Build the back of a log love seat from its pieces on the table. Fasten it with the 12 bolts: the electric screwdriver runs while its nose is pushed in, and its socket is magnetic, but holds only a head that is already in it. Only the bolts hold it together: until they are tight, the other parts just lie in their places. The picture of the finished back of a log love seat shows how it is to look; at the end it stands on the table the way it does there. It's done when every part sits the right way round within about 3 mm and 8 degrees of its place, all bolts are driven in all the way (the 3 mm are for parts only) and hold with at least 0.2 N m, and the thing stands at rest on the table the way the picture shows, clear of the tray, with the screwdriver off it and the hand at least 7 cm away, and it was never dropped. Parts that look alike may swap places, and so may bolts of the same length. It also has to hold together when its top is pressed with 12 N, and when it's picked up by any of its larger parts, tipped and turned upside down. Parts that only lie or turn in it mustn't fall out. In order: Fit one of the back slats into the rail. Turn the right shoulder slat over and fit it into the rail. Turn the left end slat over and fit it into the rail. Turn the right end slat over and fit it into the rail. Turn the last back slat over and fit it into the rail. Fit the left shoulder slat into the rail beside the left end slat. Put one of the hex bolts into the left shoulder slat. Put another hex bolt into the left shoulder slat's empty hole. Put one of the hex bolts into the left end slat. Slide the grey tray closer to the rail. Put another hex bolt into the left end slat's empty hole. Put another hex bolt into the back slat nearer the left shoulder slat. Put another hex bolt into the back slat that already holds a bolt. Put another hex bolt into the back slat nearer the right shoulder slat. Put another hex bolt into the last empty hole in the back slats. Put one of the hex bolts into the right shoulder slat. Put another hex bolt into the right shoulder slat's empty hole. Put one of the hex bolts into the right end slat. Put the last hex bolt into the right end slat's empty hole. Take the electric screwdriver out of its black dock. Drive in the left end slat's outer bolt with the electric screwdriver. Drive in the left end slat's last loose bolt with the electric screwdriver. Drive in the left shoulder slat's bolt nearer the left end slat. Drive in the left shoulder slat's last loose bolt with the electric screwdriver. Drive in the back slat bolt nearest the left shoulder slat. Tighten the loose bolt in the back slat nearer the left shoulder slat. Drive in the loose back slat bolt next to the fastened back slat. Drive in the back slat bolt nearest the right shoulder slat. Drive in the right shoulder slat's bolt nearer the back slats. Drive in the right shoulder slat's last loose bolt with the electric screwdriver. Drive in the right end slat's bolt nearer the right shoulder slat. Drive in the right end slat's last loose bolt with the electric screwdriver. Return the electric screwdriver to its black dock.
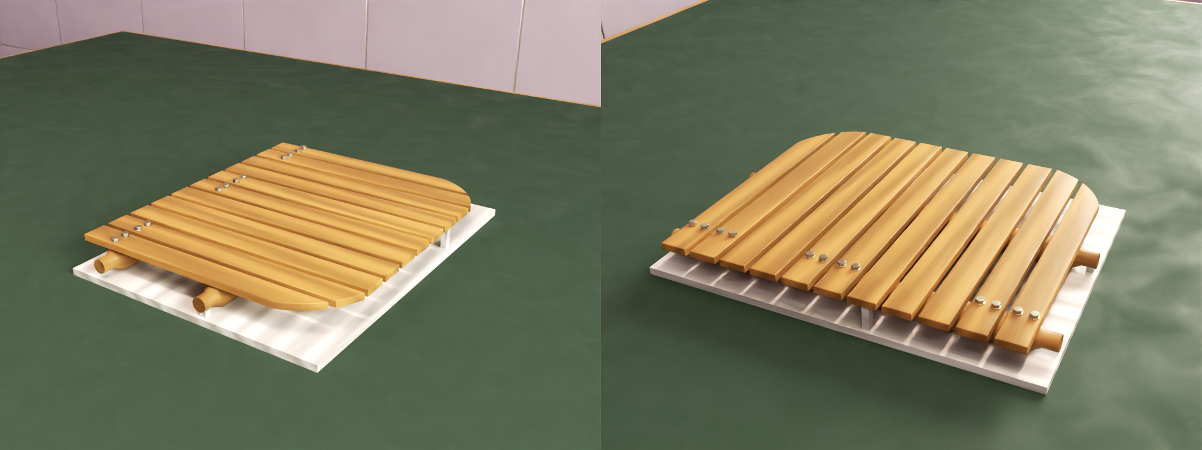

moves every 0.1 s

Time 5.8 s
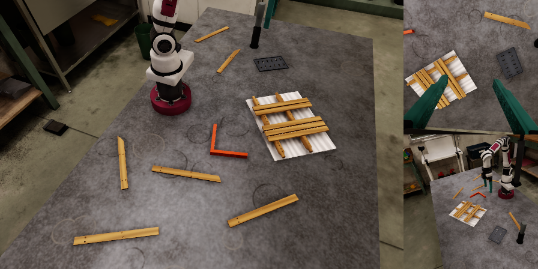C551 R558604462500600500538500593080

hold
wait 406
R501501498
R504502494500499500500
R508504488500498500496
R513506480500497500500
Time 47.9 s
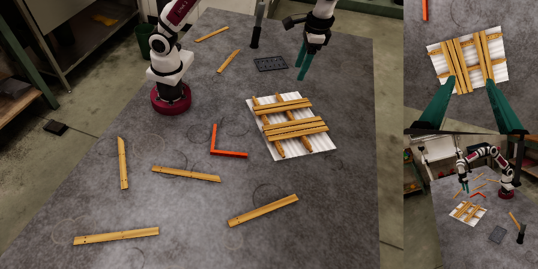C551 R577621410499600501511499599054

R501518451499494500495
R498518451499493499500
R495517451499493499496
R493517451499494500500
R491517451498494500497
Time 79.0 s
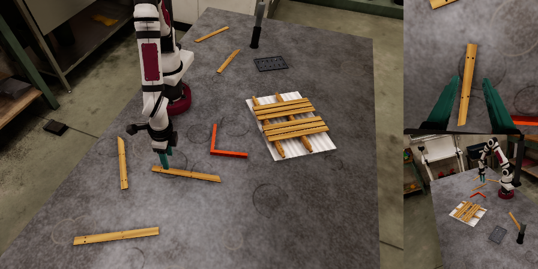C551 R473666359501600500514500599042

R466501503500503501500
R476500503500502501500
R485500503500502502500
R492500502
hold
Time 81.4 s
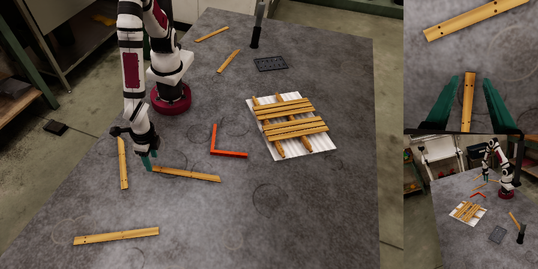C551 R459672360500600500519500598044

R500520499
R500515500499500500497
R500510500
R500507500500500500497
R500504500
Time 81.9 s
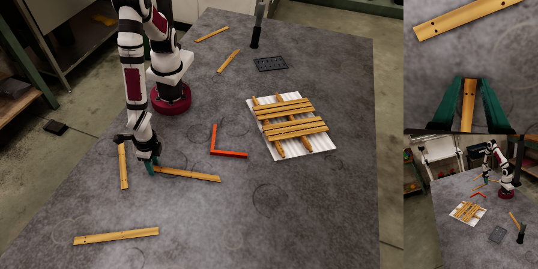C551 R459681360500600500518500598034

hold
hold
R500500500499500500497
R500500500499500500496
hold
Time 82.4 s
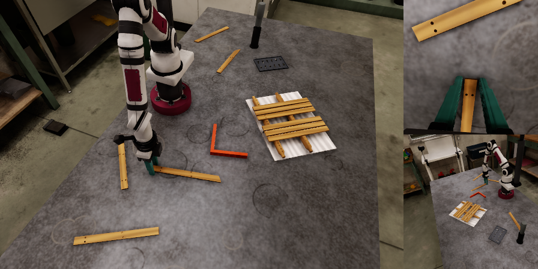C551 R459682360499600499518501598030

R500500500500500500497
hold
R500500500501500500497
hold
R500500500500500500497
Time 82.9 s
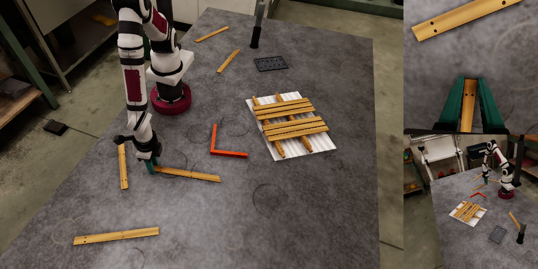C551 R459682360500600500518500598024

hold
R500500500500500500497
hold
hold
R500500500500500500496
R500500500500500500509
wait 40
R500499500
R500496500
R501492500
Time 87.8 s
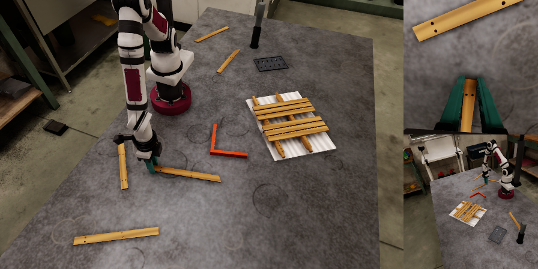C551 R459681360499600500518500598021

R502487500500501499500
R505483502502503498500
R513481504505507496500
R522480505508512494500
R533481507512517492500
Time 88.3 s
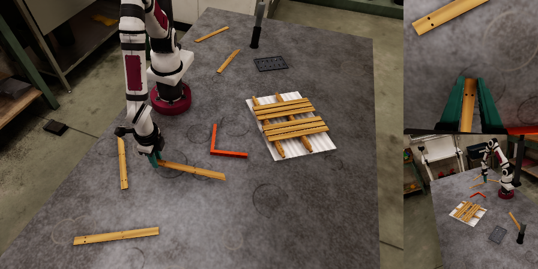C551 R464672361505600506528493596021

R542483510516520490500
R549484511519522489500
R553483511520523489500
R554482509521523489500
R554482508522522490500
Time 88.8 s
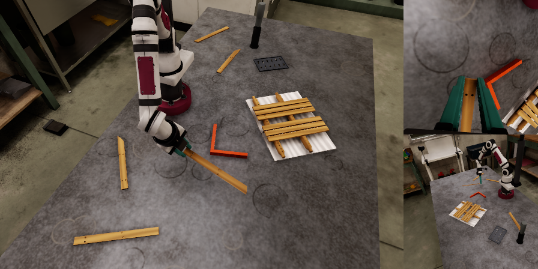C551 R490662366529591531558458570021

R556480507523521491500
R556479507523520492500
R556478506524520493500
R554478505525520493500
R553478503525519493500
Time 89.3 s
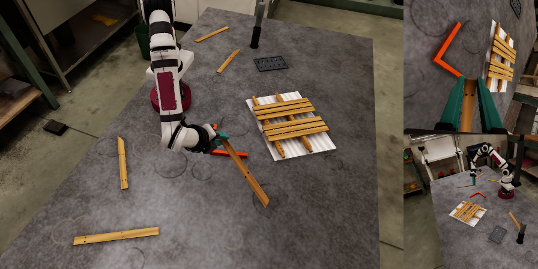C551 R517651369551570549569432526021

R551478502525519493500
R550477501526519493500
R551476500528519493500
R552475499529518493500
R553474498529518493500
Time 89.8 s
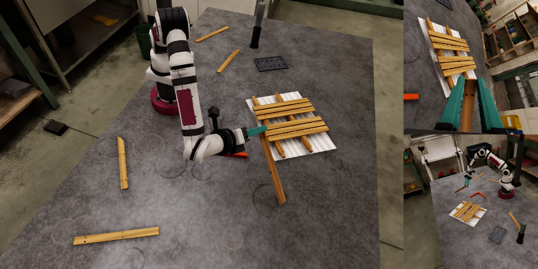C551 R548637370577534555558428463021

R554475496530518492500
R554476495531518490500
R553478493532518489500
R551481490533518488500
R550484487533517487500
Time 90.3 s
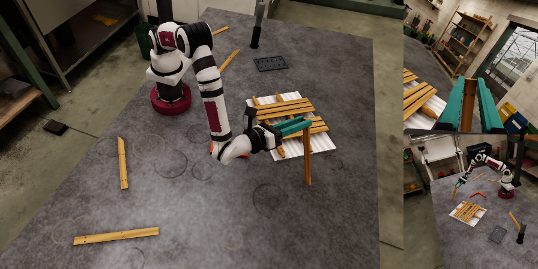C551 R576625366593491536529457414021

R547489485531516487500
R539497486527514488500
R529505488522511490500
R517511490515509496500
R504516493510506503500
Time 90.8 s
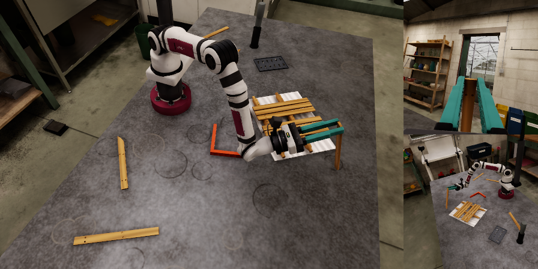C551 R594624360593464508506494400021

R491519497505503510500
R481519499501501515500
R475520501500500521500
R472519501499499524500
R470520500499499525500
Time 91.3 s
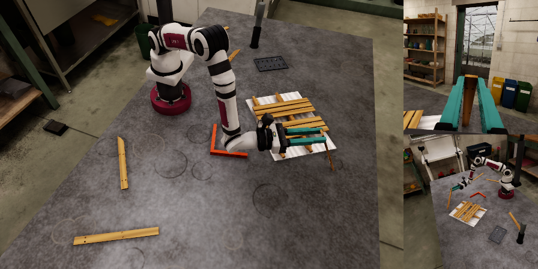C551 R584634359600493501501500400022

R469522499500499527500
R469525499500500529500
R470528500499500531500
R472529499499499532500
R474530498499499533500
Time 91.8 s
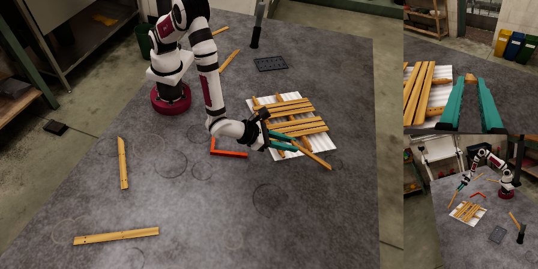C551 R570646359593538502501500400022

R477532498499500533500
R479534498499501533500
R481535498499500534500
R483536498499500534500
R487535498498500533500
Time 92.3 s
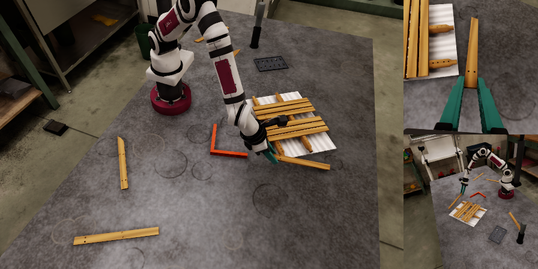C551 R558665359550587503502502400022

R490532498497500531500
R493529498497501528500
R494525498498501523500
R496519497498500517500
R497512498498500512500
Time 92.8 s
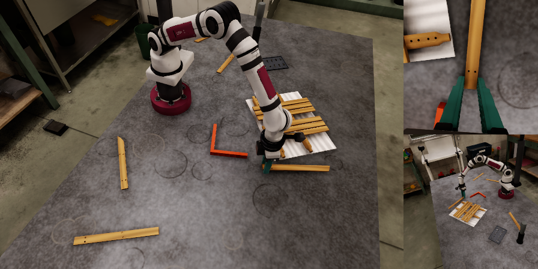C551 R554680358506600501501501400022

R499507500499500506500
R500504500
hold
R500500500
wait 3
R500500500500500500514
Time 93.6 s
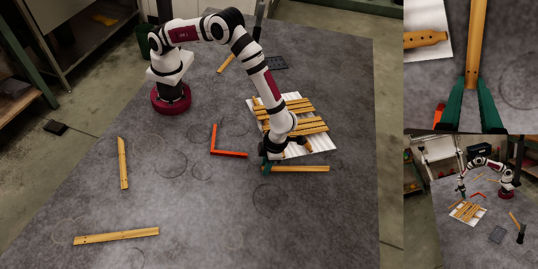C551 R554682358501600500501500400021

R500500500500500500513
hold
hold
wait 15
R501500500
R503499500
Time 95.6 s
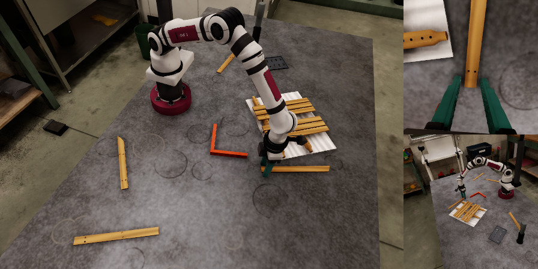C551 R554682358501600500501500400034

R505499500
R505499500
R504499501
R503500501
hold
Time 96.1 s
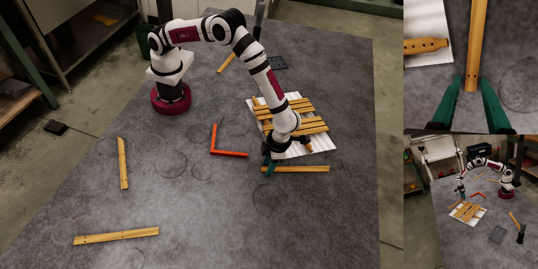C551 R556681359501600500501500400034

hold
R500500499500500500497
hold
R500500500500500500497
hold
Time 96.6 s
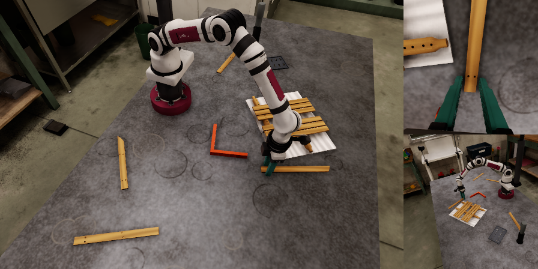C551 R556681359501600500501500400029

R500500500500500500497
hold
R500500500500500500497
hold
R500500500500500500497
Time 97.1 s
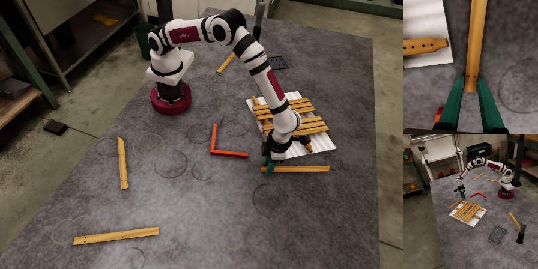C551 R556681359501600500501500400021

hold
R500500500500500500497
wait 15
R500498500
R500496500
R500492500
R500486501
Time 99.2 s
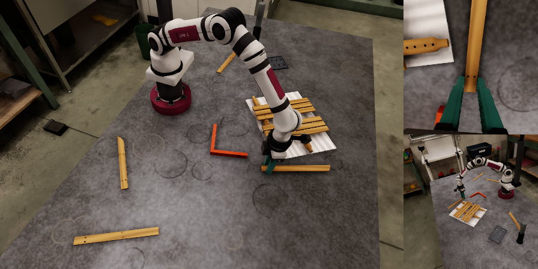C551 R556680359501600500501500400021

R501480504500499500500
R504473508500498501500
R508469513500496501500
R511466519500494502500
R514470525500493502500
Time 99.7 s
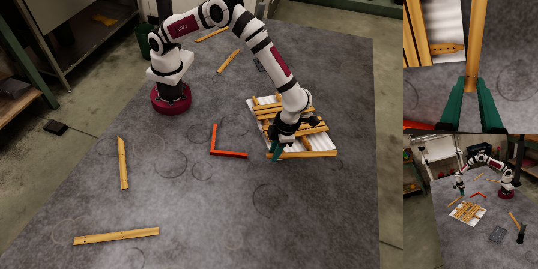C551 R559667363500600499506499400021

R516478530500491502500
R515489531500491502500
R512500527500493502500
R509509521500495501500
R505517514500496501500
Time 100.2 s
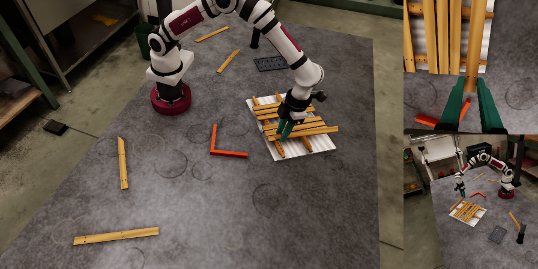C551 R567660379497600498521499402021

R502519508
R501517503
R500514501
R500510500
R500506500
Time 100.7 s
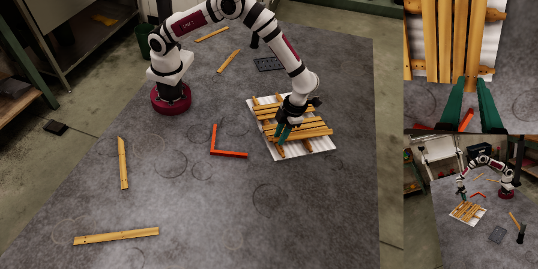C551 R567669381496600498523499403021

hold
hold
hold
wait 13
R500502500
R500503500
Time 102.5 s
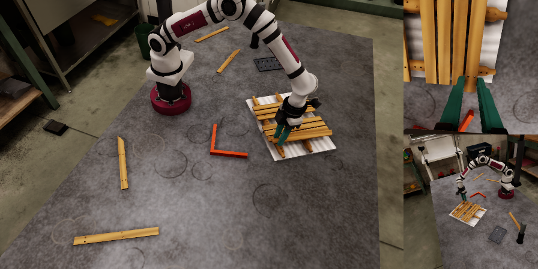C551 R567670381496600498523499403021

R499505500501500500500
R499507500
R499507500
R499506500
R500504500
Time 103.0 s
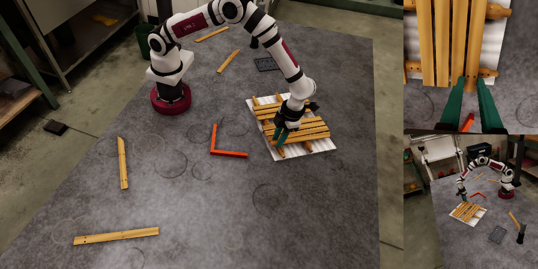C551 R567673381496600499523500403021

hold
hold
R500500500
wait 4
R500500500500500500506
hold
hold
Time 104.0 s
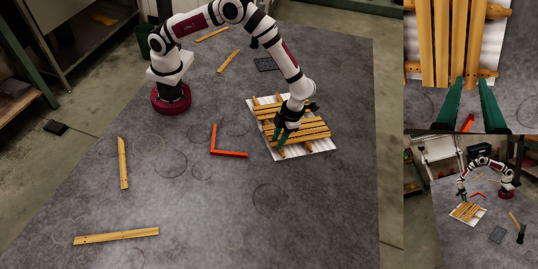C551 R567673381496600499523500403027

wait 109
R500497500
R500494500
R499490498500499500500
R496487495500498500500
R490486488500496500500
